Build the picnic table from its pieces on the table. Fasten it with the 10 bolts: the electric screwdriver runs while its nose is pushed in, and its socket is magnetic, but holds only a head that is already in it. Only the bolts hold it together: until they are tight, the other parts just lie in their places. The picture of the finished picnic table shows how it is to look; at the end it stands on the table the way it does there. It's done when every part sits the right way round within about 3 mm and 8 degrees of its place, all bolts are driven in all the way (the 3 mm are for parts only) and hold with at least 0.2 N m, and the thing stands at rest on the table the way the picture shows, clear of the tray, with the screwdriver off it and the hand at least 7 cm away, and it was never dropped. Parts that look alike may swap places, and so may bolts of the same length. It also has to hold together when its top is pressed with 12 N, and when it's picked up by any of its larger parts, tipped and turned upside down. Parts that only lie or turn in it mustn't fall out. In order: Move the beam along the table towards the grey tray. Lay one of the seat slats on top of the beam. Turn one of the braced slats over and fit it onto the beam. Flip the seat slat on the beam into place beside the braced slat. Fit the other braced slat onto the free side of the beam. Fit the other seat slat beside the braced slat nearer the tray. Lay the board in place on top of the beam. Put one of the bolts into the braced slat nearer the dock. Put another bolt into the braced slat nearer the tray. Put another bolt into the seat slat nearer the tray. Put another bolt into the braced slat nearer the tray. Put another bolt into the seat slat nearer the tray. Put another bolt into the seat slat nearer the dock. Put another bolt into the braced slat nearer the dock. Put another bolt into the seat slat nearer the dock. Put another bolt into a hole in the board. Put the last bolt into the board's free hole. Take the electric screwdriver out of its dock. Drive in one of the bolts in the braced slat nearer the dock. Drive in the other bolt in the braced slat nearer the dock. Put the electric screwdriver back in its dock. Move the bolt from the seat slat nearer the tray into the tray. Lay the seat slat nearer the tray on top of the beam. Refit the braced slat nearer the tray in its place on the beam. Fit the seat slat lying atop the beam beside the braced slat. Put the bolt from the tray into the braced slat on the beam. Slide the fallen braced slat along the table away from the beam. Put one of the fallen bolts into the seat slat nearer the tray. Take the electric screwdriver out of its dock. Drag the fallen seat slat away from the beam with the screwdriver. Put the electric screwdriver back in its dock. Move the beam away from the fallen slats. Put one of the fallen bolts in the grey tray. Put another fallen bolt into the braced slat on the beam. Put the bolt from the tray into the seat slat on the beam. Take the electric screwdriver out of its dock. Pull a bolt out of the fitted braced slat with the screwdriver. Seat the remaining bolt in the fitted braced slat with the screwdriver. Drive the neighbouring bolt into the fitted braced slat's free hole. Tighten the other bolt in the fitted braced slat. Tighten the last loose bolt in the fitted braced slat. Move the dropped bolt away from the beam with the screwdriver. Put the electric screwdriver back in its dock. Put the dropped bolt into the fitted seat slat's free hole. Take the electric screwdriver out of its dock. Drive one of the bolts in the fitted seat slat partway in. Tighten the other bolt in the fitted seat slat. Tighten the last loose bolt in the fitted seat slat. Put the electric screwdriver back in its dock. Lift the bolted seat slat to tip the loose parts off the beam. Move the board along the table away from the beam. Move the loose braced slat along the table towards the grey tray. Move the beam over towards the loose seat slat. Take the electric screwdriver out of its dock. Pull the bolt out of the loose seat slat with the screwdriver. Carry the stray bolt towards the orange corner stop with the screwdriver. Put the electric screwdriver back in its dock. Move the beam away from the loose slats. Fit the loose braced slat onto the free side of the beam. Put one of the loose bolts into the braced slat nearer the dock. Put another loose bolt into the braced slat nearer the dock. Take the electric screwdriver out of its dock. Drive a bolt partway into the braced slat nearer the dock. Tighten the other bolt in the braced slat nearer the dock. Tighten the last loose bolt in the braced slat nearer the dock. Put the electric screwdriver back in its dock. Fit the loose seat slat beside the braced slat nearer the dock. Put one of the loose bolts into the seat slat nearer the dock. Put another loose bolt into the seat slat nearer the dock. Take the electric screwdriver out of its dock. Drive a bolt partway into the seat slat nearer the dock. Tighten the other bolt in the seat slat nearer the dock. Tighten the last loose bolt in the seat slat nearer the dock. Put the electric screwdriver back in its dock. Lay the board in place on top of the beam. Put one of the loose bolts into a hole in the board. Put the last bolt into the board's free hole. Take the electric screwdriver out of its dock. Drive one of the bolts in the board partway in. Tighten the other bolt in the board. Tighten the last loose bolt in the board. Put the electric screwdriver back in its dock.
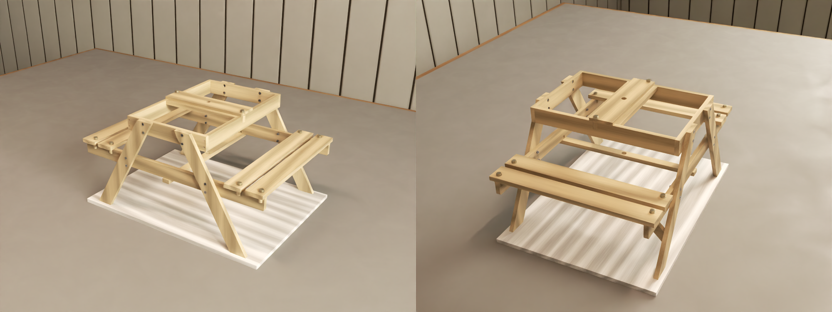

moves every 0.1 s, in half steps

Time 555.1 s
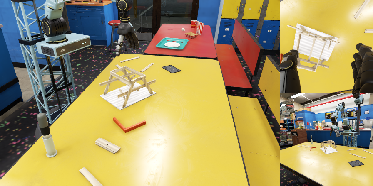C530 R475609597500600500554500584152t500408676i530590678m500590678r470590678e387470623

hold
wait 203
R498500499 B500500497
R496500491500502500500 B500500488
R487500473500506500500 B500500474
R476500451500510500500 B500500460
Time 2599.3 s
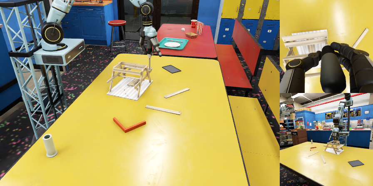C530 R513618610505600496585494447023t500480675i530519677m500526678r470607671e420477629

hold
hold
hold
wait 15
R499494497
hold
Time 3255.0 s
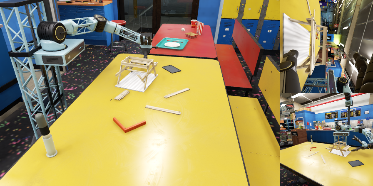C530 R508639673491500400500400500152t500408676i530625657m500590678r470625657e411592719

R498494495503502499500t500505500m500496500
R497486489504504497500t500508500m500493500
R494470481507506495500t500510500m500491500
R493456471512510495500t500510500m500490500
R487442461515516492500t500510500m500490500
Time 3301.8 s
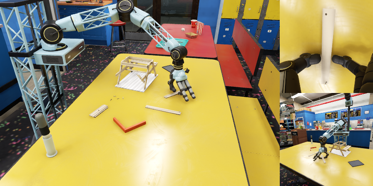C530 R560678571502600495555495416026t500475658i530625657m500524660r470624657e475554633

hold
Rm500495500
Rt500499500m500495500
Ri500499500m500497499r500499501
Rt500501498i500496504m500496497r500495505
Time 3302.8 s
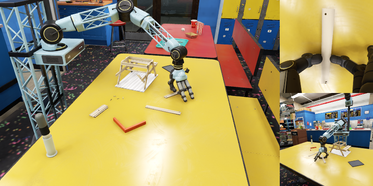C530 R560677571502600496555495416018t500478658i530613667m500519660r470611669e475554633

Ri500492505
Ri500493504
Ri500492504
Ri500492504
Ri500493504
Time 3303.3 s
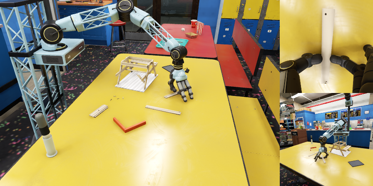C530 R560677571503600495555494416018t500478658i530606670m500519660r470611668e475554633

Rm500495498
hold
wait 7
R499498502
R497494501
R497484501501502503500
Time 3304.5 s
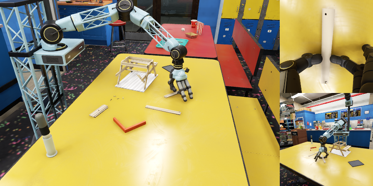C530 R560677571503600495555494416018t500478658i530603672m500519660r470611668e474553633

R496476503501506503500
R494472511500518500500
R489476517500530500500
R484484526501542503500
R480490533501552503500e489504542
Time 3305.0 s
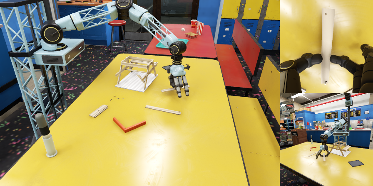C530 R558671575501600495535495406018t500478658i530601673m500519660r470611668e473550638

R477494538499558502500
R475496543499560502500
R476494544500562500500
R475494548498562499500e481504556
R475498546497556501500
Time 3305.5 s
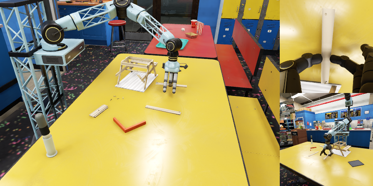C530 R551669586498600495478495403018t500478658i530601674m500519660r470611668e468550651

R481508540499544502500
R488518523500530500500
R494526515500516500500
R498524508
R499518502
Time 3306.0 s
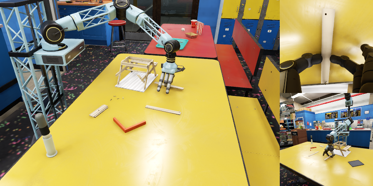C530 R548674593496600495455494411018t500478658i530601674m500519660r470611668e467554657

R500508500500500500500e502512505
R500502500
hold
hold
hold
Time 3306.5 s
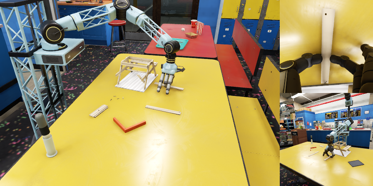C530 R548675593496600495455494411018t500478658i530601674m500519660r470611668e467555658

hold
R500500500
hold
R500502500
R500504500
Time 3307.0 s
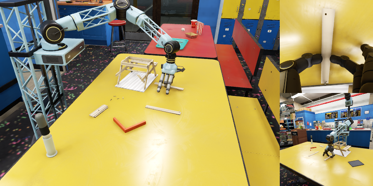C530 R548675593496600495455494411018t500478658i530601674m500519660r470611668e467555658

R500506500
R502508501
R502508501499500497500
R500508500
R500506500
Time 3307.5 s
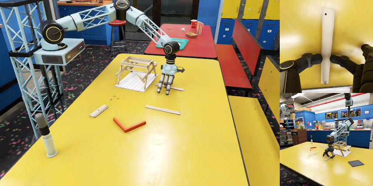C530 R548677593497600494454493411018t500478658i530602673m500519660r470611668e467556658

hold
hold
hold
hold
hold
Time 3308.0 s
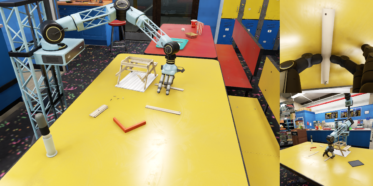C530 R549677593497600493454493411018t500478658i530602673m500519660r470611668e467556659

hold
Rm500496499
Rt500501499i500499500m500498499
Rt500499500i500500501m500500499
Ri500500501m500501500
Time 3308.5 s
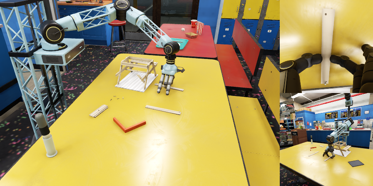C530 R549677593497600493454493411018t500478658i530603673m500519660r470611668e467556659

Rt500499500i500499500
Rt500498500i500499500m500502500
Rt500497500m500503500
Rt500495500m500505500
Rt500497500
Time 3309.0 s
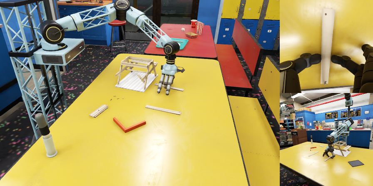C530 R549677593497600493454493411026t500474658i530603672m500523660r470611668e467556659

Rt500498500
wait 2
Ri500498501
R499496497
R499486497
R500472500
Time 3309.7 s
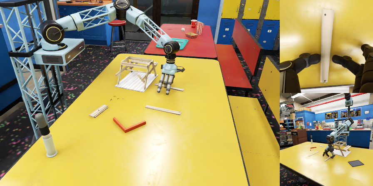C530 R548676593497600494454493411028t500473658i530602673m500525660r470611668e467555658

R500458500i500508495r500505496
R500460500i500515491r500507495
R500470500i500518488
R500482500i500514490r500505496
Ri500509493r500507494
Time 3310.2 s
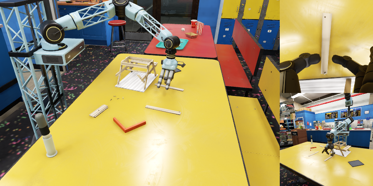C530 R549667593497600494454494411029t500473658i530620661m500525660r470618663e465549658

Ri500506495r500507494
Rr500506495
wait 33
Rt500499502i500499501m500502502
Rt500490511i500493506m500511510r500493506
Rt500469519i500481513m500536519r500481513
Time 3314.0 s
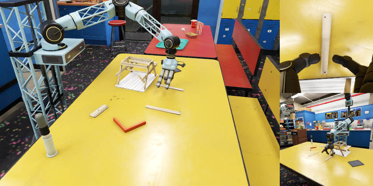C530 R549667593497600494454494411034t500470661i530623659m500528663r470623659e465549658

Rt500446518i500475517m500554517r500472518
Rt500449510i500474515m500548508r500476514
Rt500466501i500482509r500487505
Rt500481496m500515497
hold
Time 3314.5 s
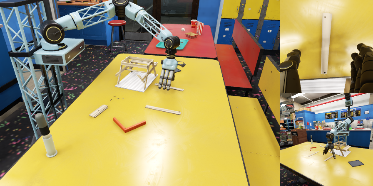C530 R549667593497600494454494411150t500412678i530592678m500586679r470589680e465549658

Rr500501499
hold
hold
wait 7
R497498501t500502500i500498500m500498500r500498500
R494492503t500503501i500498501e495498509
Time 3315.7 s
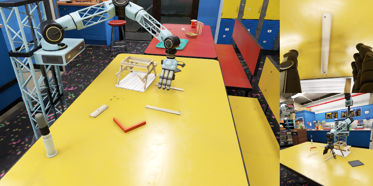C530 R548667593497600494454494411152t500407676i530590678m500590678r470590679e465549658

R487480507t500507503i500496502m500496502r500497501
R474464511t500512504i500494502m500494502r500495502
R463448514502498501500m500495502
R455438521i500496501r500496501e462444529
R451432528502498501500t500492496i500504498m500504498r500503498
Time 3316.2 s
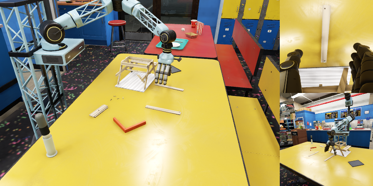C530 R541657597498600495455495411141t500419680i530583680m500584680r470584680e459539664

R446428533502498501500t500490496i500505498
R443426531502498501500e444434536
R440428531502498501500m500502499r500502499
R438432535502498501500
R431438536502498501500e433440532
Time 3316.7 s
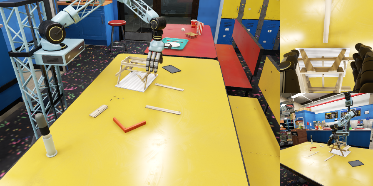C530 R525638606499600497457497410152t500410676i530588678m500588678r470588678e443520673

R426446537502496501500
R424456541
R424464541502498501500e429450528
R422474540502498501500
R422486540502496501500
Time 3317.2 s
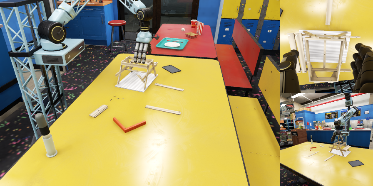C530 R507627615500600499459499409152t500409676i530588678m500588678r470588678e422505680

R433498532e448474517
R451506524501498503500
R474510515
R487508507
R496506503502500501500
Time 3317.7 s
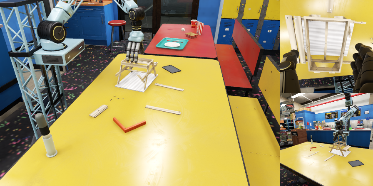C530 R493628622500600499461499408152t500409676i530588678m500588678r470588678e413501683

hold
hold
hold
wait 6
R498502499
R498510499
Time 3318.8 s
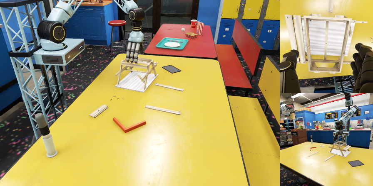C530 R493628622500600500461500408152t500409676i530588678m500588678r470588678e414501683

R500520500
R502532501e513520509
R502538501
R500536500
R500530500
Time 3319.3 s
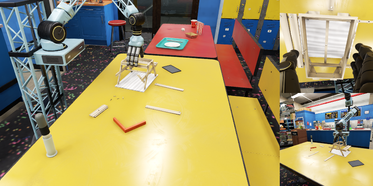C530 R493636622499600500461500408152t500409676i530588678m500588678r470588678e418505684

R500520500
R500510500
hold
hold
R500500500
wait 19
Rt500503500i500498500m500498500r500498500
Rt500506500i500494500m500494500r500494500
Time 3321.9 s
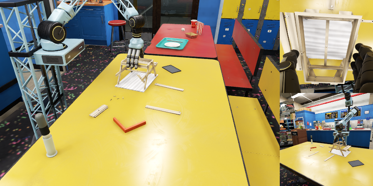C530 R493639622500600500461500408152t500410676i530588678m500588678r470588678e419506684

Rt500509500i500491500m500491500r500491500
Rt500510500i500490500m500490500r500490500
Rt500510500i500490500m500490500r500490500
Rt500508500i500490500m500490500r500490500
Rt500503500i500501500m500495500r500495500
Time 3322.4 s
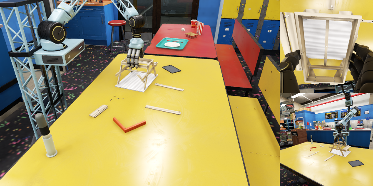C530 R493639622500600500461500408130t500422676i530575678m500575678r470575678e419506684

Rt500498501i500501500m500501500r500501500
Rt500504503i500499501m500499501r500499501
Rt500509503i500495501m500497501r500497501
Rt500508502m500495501r500495501
Rt500510501i500492501m500492501r500492501
hold
Rm500492501r500492501
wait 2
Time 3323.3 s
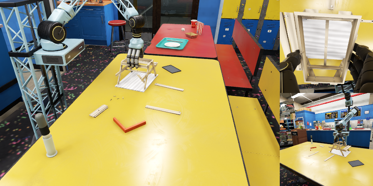C530 R493639622500600500461500408128t500422677i530573679m500573678r470573678e419506684

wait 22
R500498500
R500494500
R502488501
R500482500
R498474499m500494501r500494501
R498466499
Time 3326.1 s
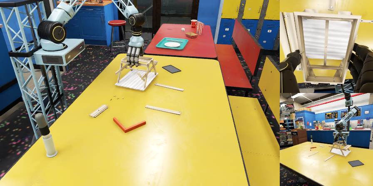C530 R493635622500600500461500408128t500421677i530573679m500573678r470573678e418504684

R500464500
R500468500e486494504
R500478500
R500484500
hold
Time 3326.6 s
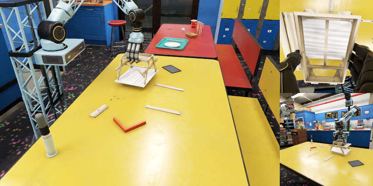C530 R493630623500600500461500408128t500421677i530573679m500573678r470573678e414502684

hold
hold
hold
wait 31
R501496498
R503496495
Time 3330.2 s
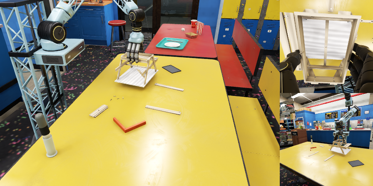C530 R493629622500600500461500408128t500421677i530573679m500573678r470573678e414502684

R508498489
R514498478
R521496468500502500500
R528496461
R532496453
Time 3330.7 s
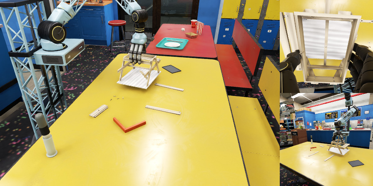C530 R498629616499600500460500408128t500421677i530573679m500573678r470573678e420504680

R535494446
R539494444501502498500
R541494445
R538494446501502498500e545520472
R538496446498502499500
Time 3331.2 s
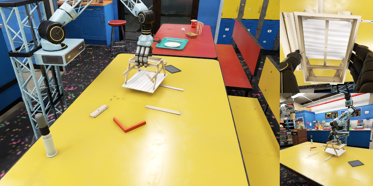C530 R509629600500600500459500409128t500421677i530573679m500573678r470573678e433507672

R538500446498502499500
R539498444
R538496441501502498500t500511502
R537496443
R538498446501502498500
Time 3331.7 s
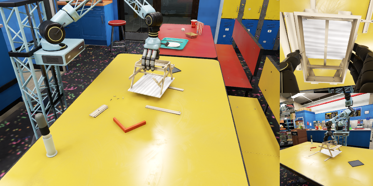C530 R520629585499600500457500410128t500421677i530573679m500573678r470573678e445513661

R538498446
R539498444e539528462
R541500445501502498500
R541500445
R541498445498502499500
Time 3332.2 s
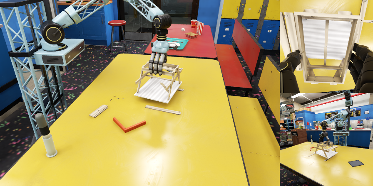C530 R531630570499600500456500410128t500421677i530573679m500573678r470573678e455520650

R538498446498502499500
R534502453501502498500
R530504457
R522504467
R517506477
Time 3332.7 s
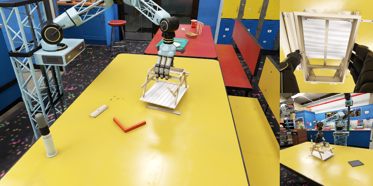C530 R539631559499600500455500411128t500421677i530573679m500573678r470573678e463526638

R512506486
R506506492
R502502496
R498500499
hold
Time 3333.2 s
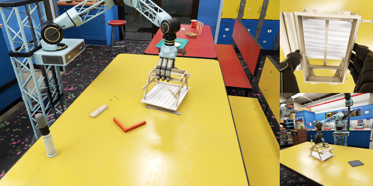C530 R541633557500600500455500411128t500421677i530573679m500573678r470573678e464528636

hold
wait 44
R500500500
R499502502500502500500
R497508501
R497510501e506514506
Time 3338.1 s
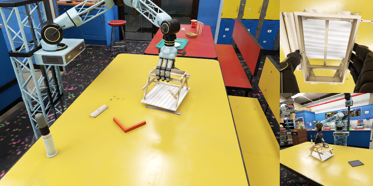C530 R541634557500600500454500411128t500421677i530573679m500573678r470573678e465528636

R498508499
R500504500
R500498500500500500500
hold
hold
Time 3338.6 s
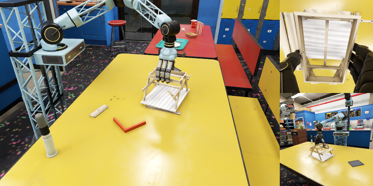C530 R541636557500600500454500411128t500421677i530573679m500573678r470573678e465530637

hold
hold
hold
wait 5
R498500499
hold
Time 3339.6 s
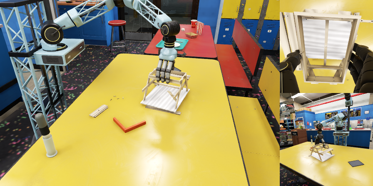C530 R540636557500600500454500411128t500421677i530573679m500573678r470573678e465530637

R500502500
R500502500
R500502500
R498500499502500501500
R498500499
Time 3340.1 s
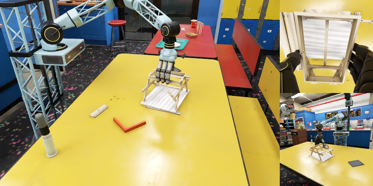C530 R540637557499600500454500411128t500421677i530573679m500573678r470573678e466531637

R500502500
R500500500
hold
hold
hold
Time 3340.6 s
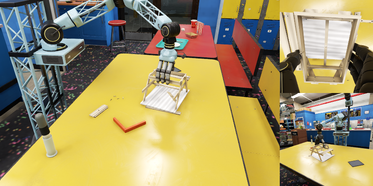C530 R540638557499600500454500411128t500422677i530573679m500573678r470573678e466531636

hold
hold
hold
hold
hold
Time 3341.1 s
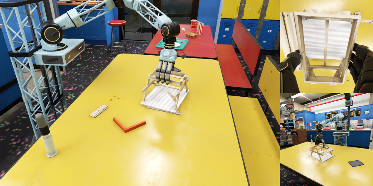C530 R540638557499600500454500411128t500422677i530573679m500573678r470573678e466531636

R500502500500498500500t500506501i500497500m500497500r500497500
Rt500501500i500499500m500499500r500499500
R500502500500500500500t500499500i500501500m500501500r500501500
hold
Rt500499500i500501500m500501500r500501500
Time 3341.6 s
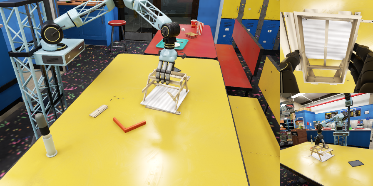C530 R540638557499600500454500411132t500420676i530575678m500574678r470574678e466531636

Ri500501500m500501500r500501500
Rt500496500i500504500m500504500r500504500
Rt500493500i500508500m500509500r500509500
Rt500495501i500509500m500512500r500512500
Rt500493500i500509500m500508500r500510500
